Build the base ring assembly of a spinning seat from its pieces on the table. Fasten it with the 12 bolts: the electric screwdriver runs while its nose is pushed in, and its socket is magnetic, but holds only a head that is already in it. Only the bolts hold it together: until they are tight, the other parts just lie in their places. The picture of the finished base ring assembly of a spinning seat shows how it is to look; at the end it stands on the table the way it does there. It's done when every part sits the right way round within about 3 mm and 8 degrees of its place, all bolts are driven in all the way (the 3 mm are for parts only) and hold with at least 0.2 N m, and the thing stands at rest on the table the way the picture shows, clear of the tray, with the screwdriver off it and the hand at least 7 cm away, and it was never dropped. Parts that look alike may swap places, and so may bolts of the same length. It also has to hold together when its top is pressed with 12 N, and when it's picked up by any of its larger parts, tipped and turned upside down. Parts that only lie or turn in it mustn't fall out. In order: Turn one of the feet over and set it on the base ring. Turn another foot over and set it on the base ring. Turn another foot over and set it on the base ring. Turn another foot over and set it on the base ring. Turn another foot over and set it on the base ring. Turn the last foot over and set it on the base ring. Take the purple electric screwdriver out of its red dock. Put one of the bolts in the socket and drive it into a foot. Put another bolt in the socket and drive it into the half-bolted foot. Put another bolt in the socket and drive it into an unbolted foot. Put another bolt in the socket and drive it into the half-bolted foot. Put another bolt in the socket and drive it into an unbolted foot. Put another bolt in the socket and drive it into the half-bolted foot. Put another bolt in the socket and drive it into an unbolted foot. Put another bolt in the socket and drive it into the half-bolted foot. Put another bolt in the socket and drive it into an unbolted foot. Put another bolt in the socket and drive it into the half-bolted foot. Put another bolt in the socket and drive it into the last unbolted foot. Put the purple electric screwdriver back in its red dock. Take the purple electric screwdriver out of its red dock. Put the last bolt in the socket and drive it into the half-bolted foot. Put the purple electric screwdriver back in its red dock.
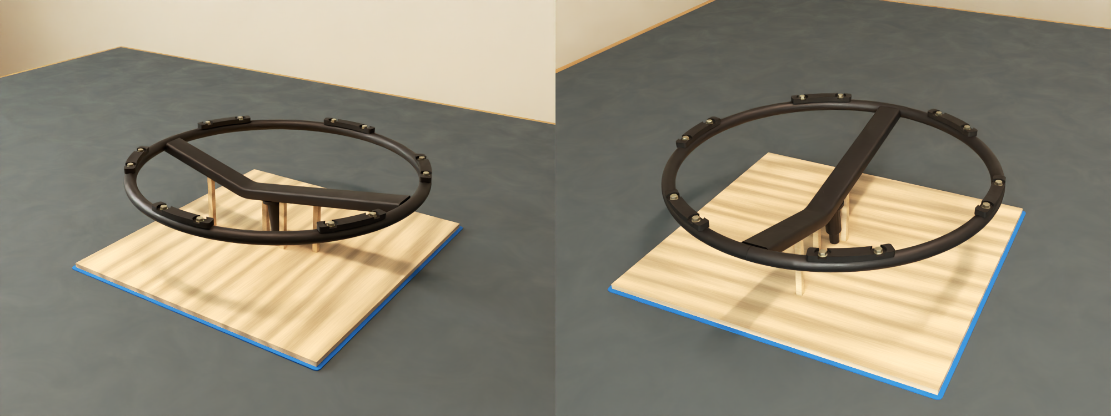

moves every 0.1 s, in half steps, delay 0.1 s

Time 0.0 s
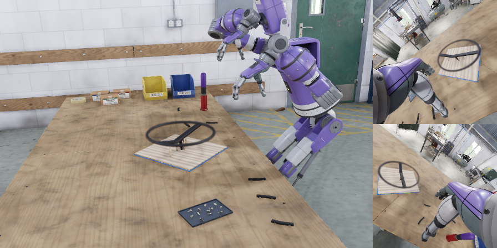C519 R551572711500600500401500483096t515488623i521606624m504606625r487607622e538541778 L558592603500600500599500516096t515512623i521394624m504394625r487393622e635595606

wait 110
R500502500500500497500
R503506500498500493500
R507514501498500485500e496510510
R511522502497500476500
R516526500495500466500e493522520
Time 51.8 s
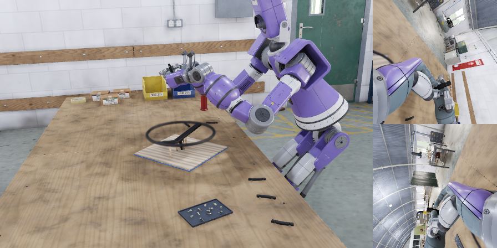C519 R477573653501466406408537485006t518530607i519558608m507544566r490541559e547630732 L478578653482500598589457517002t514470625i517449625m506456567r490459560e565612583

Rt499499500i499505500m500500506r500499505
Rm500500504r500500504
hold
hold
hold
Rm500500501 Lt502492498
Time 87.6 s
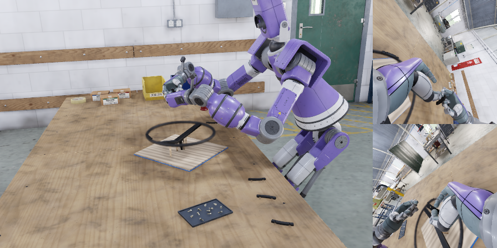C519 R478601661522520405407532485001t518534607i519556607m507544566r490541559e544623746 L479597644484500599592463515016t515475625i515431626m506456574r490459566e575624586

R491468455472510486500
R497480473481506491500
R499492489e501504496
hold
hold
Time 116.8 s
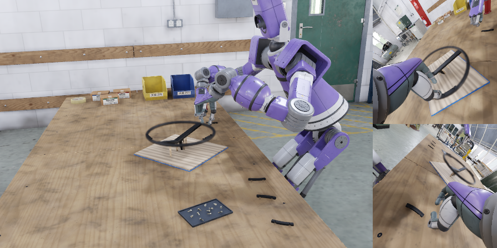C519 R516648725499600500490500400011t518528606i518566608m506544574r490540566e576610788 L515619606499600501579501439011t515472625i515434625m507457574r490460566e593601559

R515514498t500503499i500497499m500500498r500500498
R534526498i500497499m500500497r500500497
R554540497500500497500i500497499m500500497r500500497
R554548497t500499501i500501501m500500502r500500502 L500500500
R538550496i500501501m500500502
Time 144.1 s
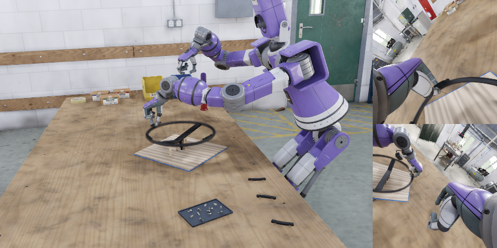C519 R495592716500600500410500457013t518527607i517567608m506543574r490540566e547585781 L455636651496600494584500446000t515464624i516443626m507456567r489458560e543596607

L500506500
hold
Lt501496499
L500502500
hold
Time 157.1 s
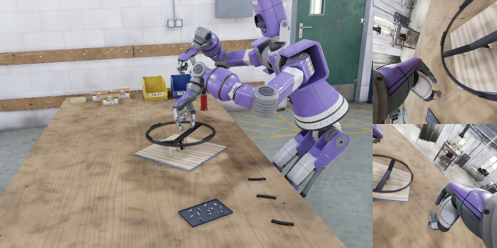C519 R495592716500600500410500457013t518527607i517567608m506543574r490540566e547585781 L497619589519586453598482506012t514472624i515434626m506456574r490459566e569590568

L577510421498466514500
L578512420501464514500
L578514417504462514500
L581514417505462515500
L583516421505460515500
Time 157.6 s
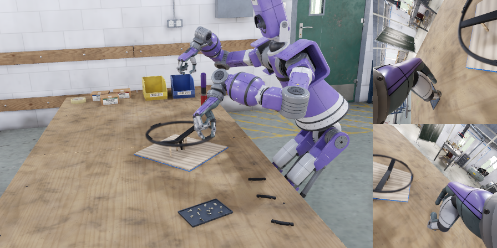C519 R495592716500600500410500457013t518527607i517567608m506543574r490540566e547585781 L519622566521589460592496539012t514472624i515434626m506456574r490459566e597586553

L580518424507460517500
L579520425511460518500
L583518427514458518500
L585518428515456519500
L586522426515456519500e583426512
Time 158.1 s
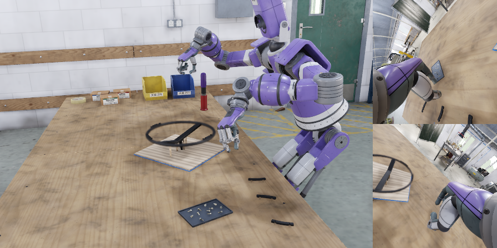C519 R495592716500600500410500457013t518527607i517567608m506543574r490540566e547585781 L540627547518595476572504570012t514472624i515434626m506456574r490459566e622569551

L584524425515456519500
L586526429514456520500
L585528436514458518500
L584526438514460518500
L570520444512466516500
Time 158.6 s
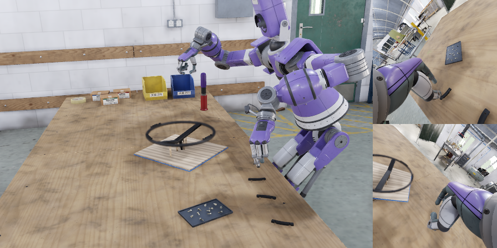C519 R495592716500600500410500457013t518527607i517567608m506543574r490540566e547585781 L561634530507600494540503592012t514472624i515434626m506456574r490459566e639555556

L553514458508474512500
L530508475505484507500
hold
L503502497
L500500500
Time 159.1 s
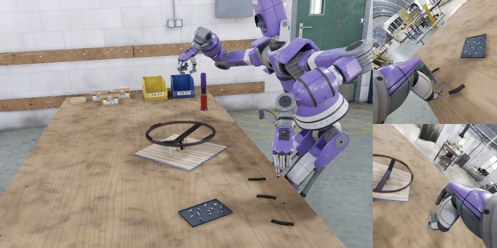C519 R495592716500600500410500457013t518527607i517567608m506543574r490540566e547585781 L571637523500600500524500597012t514472624i515434626m506456574r490459566e642552558

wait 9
Lt500501500i499498500
Lt500510502i499487502
Lt500525502i499473501
Lt501534499i500466498
Lt501530496i501474496
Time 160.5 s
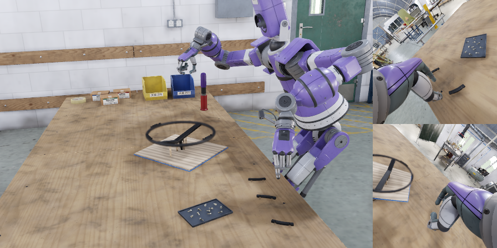C519 R495592716500600500410500457013t518527607i517567608m506543574r490540566e547585781 L571637523500600500524500597029t514483626i514420628m506456574r490459566e642552558

hold
hold
Lt500502500
hold
hold
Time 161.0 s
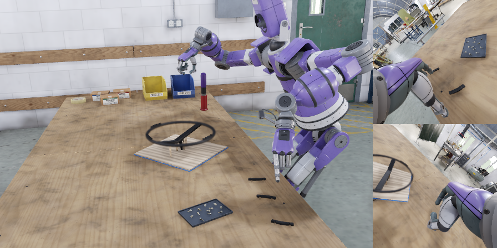C519 R495592716500600500410500457013t518527607i517567608m506543574r490540566e547585781 L571637523500600500524500597072t515512623i515395624m506456574r490459566e642552558

hold
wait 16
L502502501500502503500t500492501i500510502
L505506504502512507500t500486501i500516501
L505518504502512507500t500486499i500516496
L498544499500500500500t500489495i500512490
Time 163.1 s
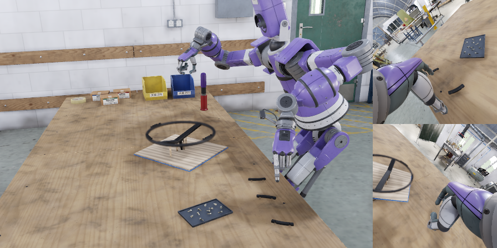C519 R495592716500600500410500457013t518527607i517567608m506543574r490540566e547585781 L571638523497600501529500596054t515501624i515408625m506456574r490459566e644551559

L491562495498488493500t500489488i501511484
L493554496t501489484i501511487
L497534497t501490488i501510493
L502514501t501488493i501510498
Lt501490498i501505500
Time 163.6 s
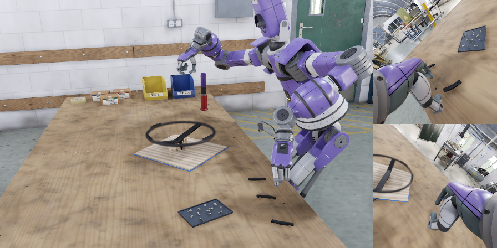C519 R495592716500600500410500457013t518527607i517567608m506543574r490540566e547585781 L570648523500600500524500597029t516485609i516425608m506456574r490459566e638557555

L500502500t501490499i501505500
Lt499501500i500501500
Lt499503499i500503499m500500498r500500497
Lt499502499i500503499m500500497
Lt500500499m500500497r500500497
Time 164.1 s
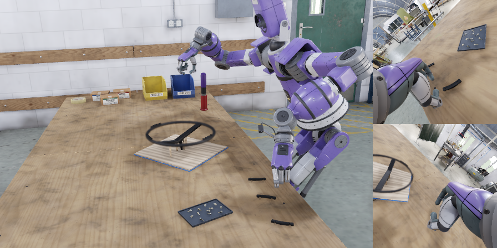C519 R495592716500600500410500457013t518527607i517567608m506543574r490540566e547585781 L570649523500600500524500597018t516477606i517433607m506456573r490459565e637557555

Lt500499500i500502500m500500497r500500497
Lt500498500i500502500m500500497
Li500502500m500500497r499499498
Lt501498500r499499498
Lt501498500
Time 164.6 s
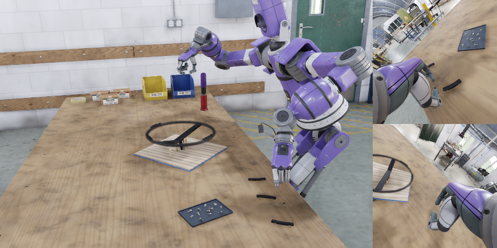C519 R495592716500600500410500457013t518527607i517567608m506543574r490540566e547585781 L570649523500600500524500597013t516475606i518436607m506456568r490459561e637557555

hold
Lt501498501i500498501m500500506r500501505
hold
Lm500500505r500501505
Lm500500502
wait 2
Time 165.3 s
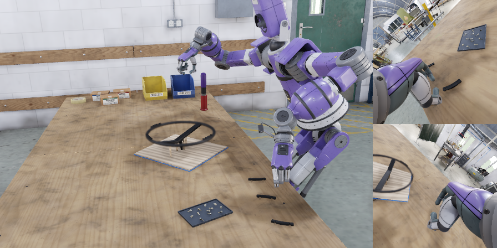C519 R495592716500600500410500457013t518527607i517567608m506543574r490540566e547585781 L570649523500600500524500597011t518472607i518435608m506456574r490460566e637557555

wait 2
L494504500t500498499i500502499
L485510502t500497499i500503499m500500497r500500498
L469524505t500497499r500500497
L454538507t499500500i500500501m500500501r500500501
L452544509m500500502
L468544506t500501501m500500502
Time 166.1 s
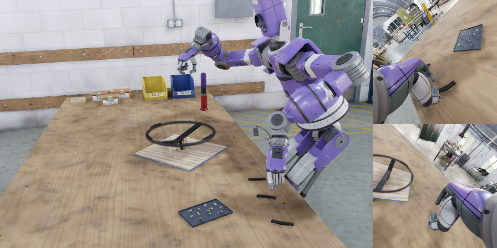C519 R495592716500600500410500457013t518527607i517567608m506543574r490540566e547585781 L563655524500600500524500597008t517469606i518437608m506457573r490460565e630565552

L487534502m500500501
L496526502
L499516502
hold
hold
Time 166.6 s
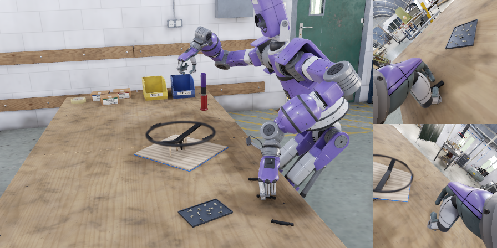C519 R495592716500600500410500457013t518527607i517567608m506543574r490540566e547585781 L560662524500600500524500597008t518470607i518436608m506457574r490460566e627568551

hold
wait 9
L500502500
hold
L500502500
L500502500
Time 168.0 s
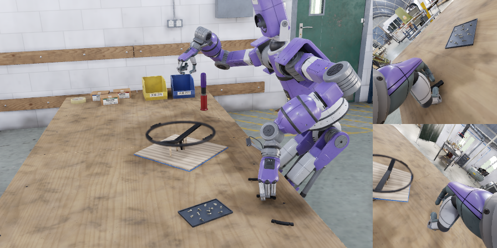C519 R495592716500600500410500457013t518527607i517567608m506543574r490540566e547585781 L560662524500600500524500597008t518470607i518436608m506457574r490460566e627568551

L500504500
L502504501
hold
L500502500
hold
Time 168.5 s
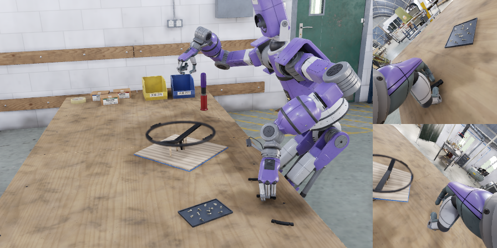C519 R495592716500600500410500457013t518527607i517567608m506543574r490540566e547585781 L560663524500600500524500597008t518470607i518436608m506457574r490460566e626569551

L500504500
L500504500
L500504500
L500500500
hold
Li500499500
hold
Li499499500
hold
Lt500495499i500505500
hold
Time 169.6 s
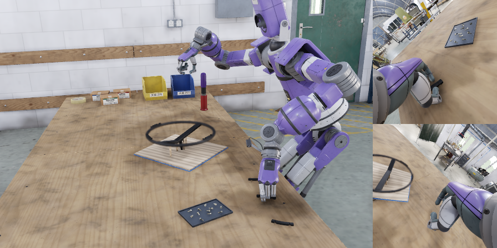C519 R495592716500600500410500457013t518527607i517567608m506543574r490540566e547585781 L560663524500600500524500597008t518469607i518436608m506457574r490460566e626569551

Li501505500
Lt500498500i501505500
Li501505500
Lt500499500i500505500
Lt500501499i500501499
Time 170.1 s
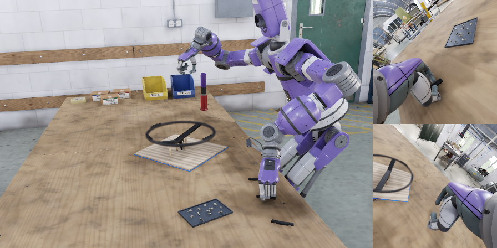C519 R495592716500600500410500457013t518527607i517567608m506543574r490540566e547585781 L560663524500600500524500597000t518465606i519443608m506457574r490460566e626569551

Lt500499499i500502498m500500497r500500497
hold
Lt500497499i500503499m500500497
Lm500500497r500500497
Lm500500497
